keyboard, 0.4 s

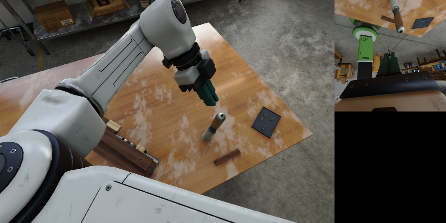R 119 357 227, 55 75 -36, 54 0 84, 6. Base. Head -24 62. Camera 719, 0 88 47, 100 0 0

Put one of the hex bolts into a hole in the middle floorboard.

> a26 f10 s5 k1 q9 l3 x6
